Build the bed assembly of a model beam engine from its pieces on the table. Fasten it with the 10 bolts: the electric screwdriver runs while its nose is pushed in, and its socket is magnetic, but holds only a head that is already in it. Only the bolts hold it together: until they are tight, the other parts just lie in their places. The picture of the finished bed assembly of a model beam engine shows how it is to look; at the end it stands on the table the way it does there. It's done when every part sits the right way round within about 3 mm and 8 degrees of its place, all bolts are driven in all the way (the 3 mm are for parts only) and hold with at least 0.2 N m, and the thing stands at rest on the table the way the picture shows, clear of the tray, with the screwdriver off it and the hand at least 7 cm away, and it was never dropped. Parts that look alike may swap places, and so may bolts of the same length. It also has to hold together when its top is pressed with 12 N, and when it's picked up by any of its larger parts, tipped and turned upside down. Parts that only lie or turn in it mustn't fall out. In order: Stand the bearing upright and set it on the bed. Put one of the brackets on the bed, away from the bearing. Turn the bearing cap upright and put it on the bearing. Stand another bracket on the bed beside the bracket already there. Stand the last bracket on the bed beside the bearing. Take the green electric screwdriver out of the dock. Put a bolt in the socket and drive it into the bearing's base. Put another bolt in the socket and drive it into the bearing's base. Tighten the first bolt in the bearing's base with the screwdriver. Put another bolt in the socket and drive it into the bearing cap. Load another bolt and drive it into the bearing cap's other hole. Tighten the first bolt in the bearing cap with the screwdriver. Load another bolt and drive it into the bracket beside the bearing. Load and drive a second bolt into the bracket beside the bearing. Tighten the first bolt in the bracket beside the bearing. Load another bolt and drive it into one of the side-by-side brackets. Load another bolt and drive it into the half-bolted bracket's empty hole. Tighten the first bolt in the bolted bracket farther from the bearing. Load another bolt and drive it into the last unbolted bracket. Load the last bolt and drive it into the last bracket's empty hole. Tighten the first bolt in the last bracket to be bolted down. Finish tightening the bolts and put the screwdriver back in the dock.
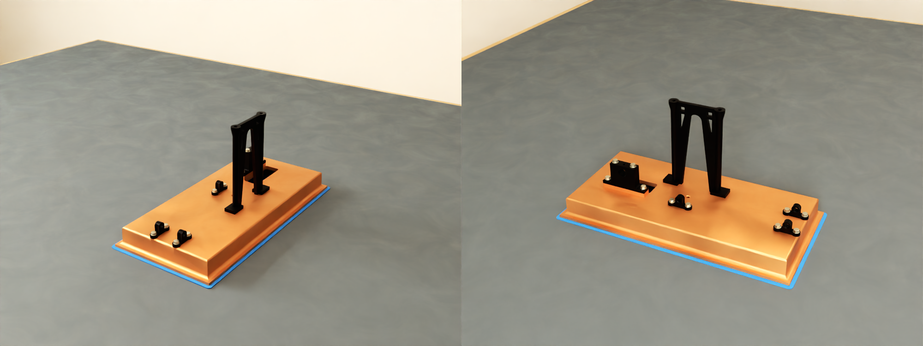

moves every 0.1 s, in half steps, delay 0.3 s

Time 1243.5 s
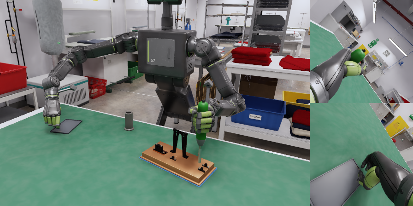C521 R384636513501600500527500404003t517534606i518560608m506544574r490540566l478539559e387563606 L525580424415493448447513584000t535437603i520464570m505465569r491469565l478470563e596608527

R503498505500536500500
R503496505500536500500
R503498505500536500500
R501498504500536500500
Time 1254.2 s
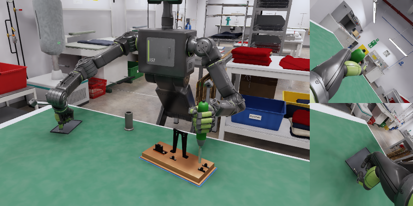C521 R389636511500600500481500598005t517533606i518561608m506544574r490540566l478539559e412573558 L526580423415493448447513584000t535437603i520464570m505465569r491469565l478470563e596608528

R499510504
R502504502
hold
Lm500489489
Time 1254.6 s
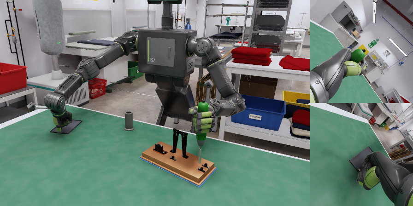C521 R387640510500600500481500598005t517533606i518561608m506544574r490540566l478539559e416573555 L526580423415493448447513584000t535437603i520464570m505465569r491469565l479470563e596608528

R499498504t500502500i500497500
Rt500505500i500495500 Ll500490485
Ri500495500
Ri501494499
Ri501494499
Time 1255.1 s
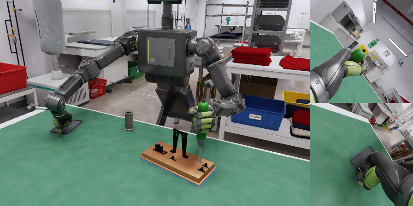C521 R387641510500600500481500598003t517534606i518560608m506544574r490540566l478539559e416573555 L526580423415493448447513584000t535437603i520464570m506466569r491469565l479470563e596608528

Lm500488490
Rt500501500i499500500
Rt500503500i500501500
Rt500504500i500501500
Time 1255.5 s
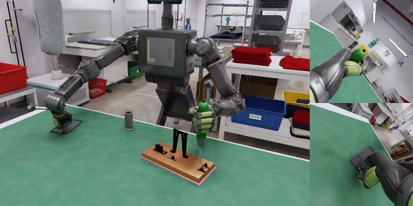C521 R387641510500600500481500598000t517538606i519555608m506544574r490540566l478539559e416573555 L526580423415493448447513584000t535437603i520464570m506466569r491469565l479470563e596608528

Rt500504500
Rt500500499i500498499 Lm499488490
R499498506500492498500t500500499i500496498m500500498r500501498l501500499
R499498508500482498500m500500497r500500497l501500498
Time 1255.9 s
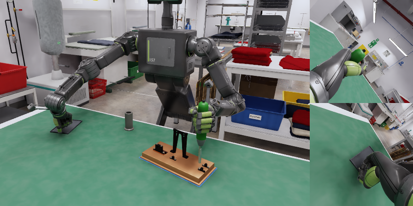C521 R387641510500600500481500598000t517541606i519555608m506544574r490540566l478539559e416573555 L526580423415493448447513584000t535437603i520464570m506465569r491469565l479470563e596608528

R499498508500474500500m500500497r500500497l500500497
R497498508498468500500m500500497r500501498e473500526
R495500507498464500500r500501498
R495500507500462500500i500499500
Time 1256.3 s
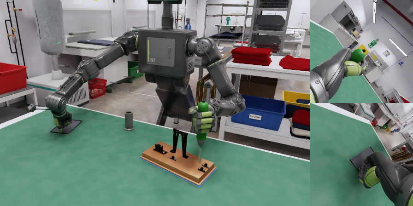C521 R387641511500600500472500596000t517541606i519553607m506544572r490540564l479539558e413575558 L526580423415493448447513584000t535437603i520464570m505465569r491469565l479470563e596608528

R497500508500464500500m500500499
R497498508500464500500 Ll499491485
R495498507500464500500
R495498507500464500500
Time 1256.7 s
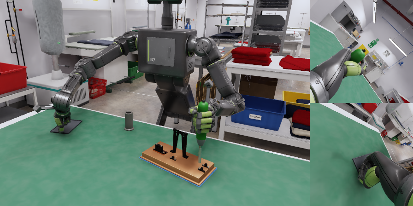C521 R386641512500600500447500585000t517541606i519553608m506544570r490541562l478539556e407575565 L526580423415493448447513584000t535437603i520464570m505465569r491469565l479470563e596607528

R495498507500464500500e475490524 Li500492486
R495498507500466500500 Ll500490486
R497496506500470500500
R497496504498476500500
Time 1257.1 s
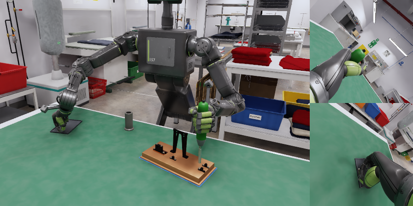C521 R385641513500600500428500569000t517540606i519553608m506544569r490541562l478539556e403574569 L526580423415493448447513584000t535437603i520464570m505465569r491469565l478471563e596607528

R497498504498486500500 Ll501490485
Lm500489489
Rt501500500i500500499 Li501492486
R500498502500500500500t500497501i499503500m500500502r500500502l501500502
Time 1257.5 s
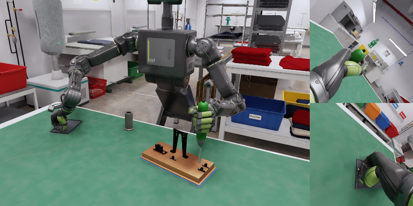C521 R385641514500600500414500551000t517540606i519553608m506544569r490541562l478539556e399572574 L526580423415493448447513584000t535437603i519464570m505465569r491469565l478470563e597608527

Rt500494501i499507500m500499504r500499503
Rt500494501i499507500l500500503
Rt500496500m500500502r500500502l500500502
Rt500498500m500500502r500500502 Lm500488490
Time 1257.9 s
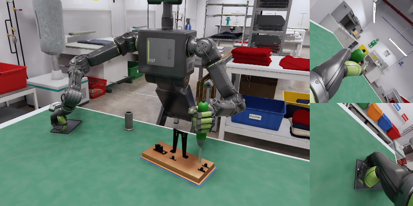C521 R384641514500600500413500549000t518539606i519554608m506544570r490541563l479539557e398572575 L525580423415493448447513584000t535437603i520464570m505465569r491469565l479470563e597608527

hold
hold
R502492502 Lr498488489
R502484502
R501478506
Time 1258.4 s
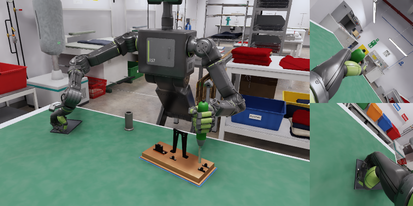C521 R384641514500600500413500549003t517534606i518560608m507543574r490540566l479539559e399572575 L525580423415493448447513584000t535437603i520464570m506465569r491469565l479470563e597608527

R504474511 Ll500491485
R505478515
R506486513
R504494509
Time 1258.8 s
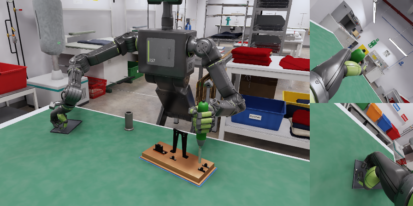C521 R385638515500600500413500549003t517534606i518560608m507543575r490540566l479539559e398571576 L525580423415493448447513584000t535437603i520464570m506465569r491469565l479470563e596608527

hold
R501498504
hold
R500498502
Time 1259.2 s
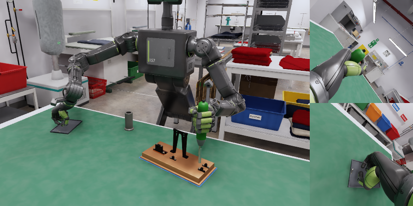C521 R386635517500600500413500549003t517534606i518560608m507543575r490540566l479539559e396570578 L525580423415493448447513584000t535437603i520464570m506465569r491469565l478470563e597608527

Li501493486
hold
hold
hold
Lr499487489
hold
hold
hold
hold
hold
hold
hold
Ll500491484
hold
hold
hold
Ll501490485
hold
hold
Lm499489490
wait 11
Ll500491485
hold
hold
Lm500488490
hold
hold
hold
Lr498488489l500490485
hold
hold
hold
hold
hold
hold
hold
Lr499487489
hold
hold
hold
hold
hold
hold
hold
Li501492486
Lm500489489
hold
hold
hold
hold
Lm500488490
hold
Ll501490485
hold
hold
hold
hold
Ll500490486
hold
Lm499488490
hold
hold
hold
R504492501501496496500
R509486498500490488500 Lr498488489
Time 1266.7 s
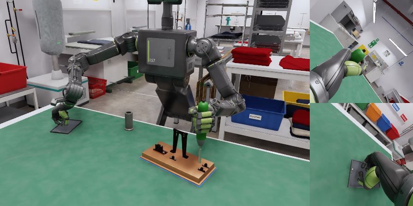C521 R386635517500600500413500549003t517534606i518560608m507543575r490540566l479539559e396570578 L525580423415493448447513584000t535437603i520464570m505465569r491469565l479470563e596608527

R512478492499486482500
R516472491498480475500
R518468489499478471500 Ll500491485
R518468489499476471500
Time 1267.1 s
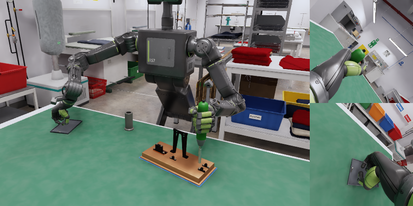C521 R388633515508600500410507543003t517534607i518560608m507543575r490540566l479539559e395569579 L525580423415493448447513584000t535437603i520464570m505465569r491469565l479470563e596608527

R518468489499476473500e493480505
R516470489497474473500
R514472490496474475500 Lr499488489
R512476492494472479500 Lm500489489
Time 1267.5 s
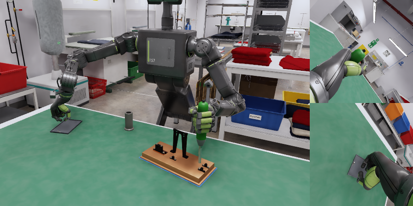C521 R392627513527596502407525529003t517534607i518560608m507543575r490540566l479539559e394566581 L525580424415493448447513584000t535437603i520464570m505465569r491469565l478470563e596608527

R510478492491470482500
R507482493488468486500
R503486494488468490500
R501490496487468492500
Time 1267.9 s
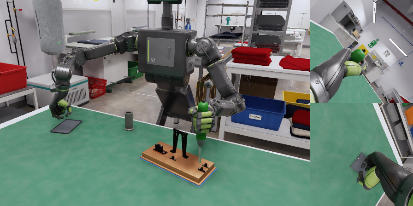C521 R396621510542590506409542508003t517534607i518560608m507543575r490540566l479539559e392563582 L525580423415493448447513584000t535437603i520464570m505465569r491469565l478470563e596608528

R501494496485468493500
R498496498485468495500
R496500499484468499500 Lm500488490
R494504501483468503500
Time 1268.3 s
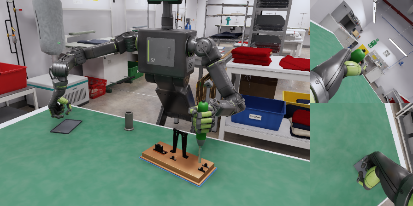C521 R396619509547588509415548478003t517534607i518560608m507543575r490540566l479539559e390563587 L525580423415493448447513584000t535437603i520464570m505466569r491469565l478470563e596608528

R494508501483468505500
R494512501482468507500e493500525
R493514503484470511500
R491514504484470511500
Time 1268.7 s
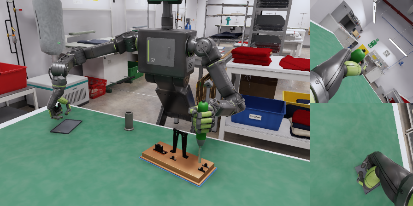C521 R395620508544589510424543452003t517534607i518560608m507543575r490540566l479539559e389564593 L525580424415493448447513584000t535437603i520464570m506465569r491469565l478470563e596608528

R491516506484470511500
R491518506485470514500
R488522508487470516500
R486524508487472518500
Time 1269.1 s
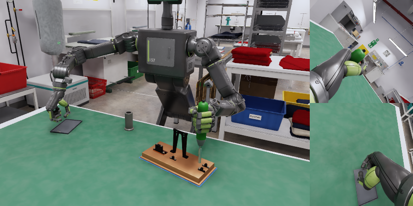C521 R393624509534594508435529430003t517534607i518560608m507543575r490540566l479539559e388564599 L525580424415493448447513584000t535437603i520464570m506465569r491469565l478470563e596608528

R482524509487472518500
R480524511489472518500
R474522509490474521500
R472518509492474521500
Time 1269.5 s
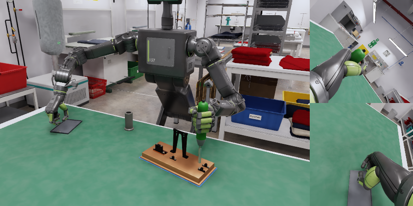C521 R389630510519598505450514415003t517534607i518560608m507543575r490540566l479539559e388566604 L525580424415493448447513584000t535437603i520464570m506465569r491469565l478470563e596608528

R477514506493478517500
R483510505496486513500
R489506504497492508500
Ll500491484
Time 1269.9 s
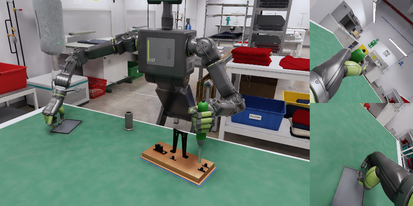C521 R383634511504600501466503406003t517534607i518560608m507543575r490540566l479539559e388567608 L525580424415493448447513584000t535437603i520464570m506465569r491469565l478470563e596608528

hold
R502498502500500500500
hold
hold
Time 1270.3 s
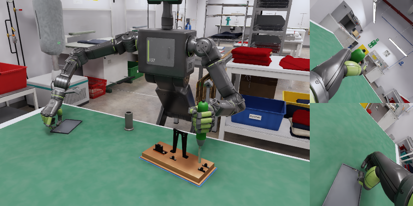C521 R381635511501600500469500405003t517534607i518560608m507543575r490540566l479539559e388567609 L525580424415493448447513584000t535437603i520464570m506465569r491469565l478470563e596608528

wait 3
Ll501490485
hold
hold
Li500492486
hold
R506502501
R514508499500498502500 Lm499488490
R519514497
R516516499
R512516502498500500500
R506512503 Li501492486
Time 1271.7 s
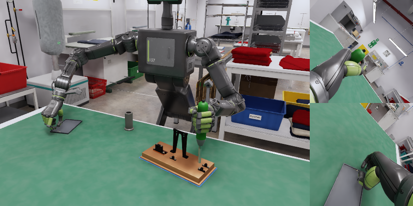C521 R383637511500600500470500405003t517534607i518560608m507543575r490540566l479539559e388568608 L525580424415493448447513584000t535437603i519464570m505465569r491469565l479470563e596608528

R502506502
hold
Ll500490485
Rt500505500i500495500
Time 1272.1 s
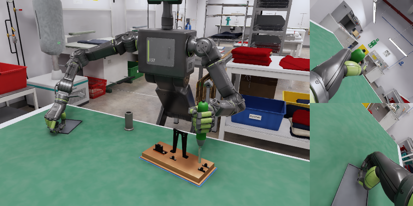C521 R385640511500600499470499405003t517534607i518560608m507543575r490540566l479539559e389569608 L525580424415493448447513584000t535437603i519464570m505465569r491469565l479470563e596608528

hold
hold
Ri500501500
hold
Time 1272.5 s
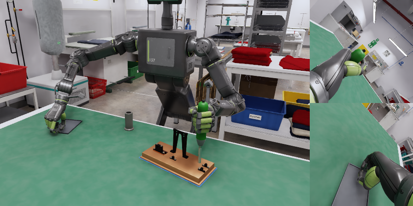C521 R385641511500600499470499405000t517537607i518557608m507543575r490540566l479539559e389570608 L525580424415493448447513584000t535437603i520464570m505465569r491469565l479470563e596608528

Rt500501500 Lm500489489
Rt500503500
Rt500504500i500501500
Rt500501499i500498499m500500499
Rt500500499i500497499m500500497r500500498l500500498
Rr500500497
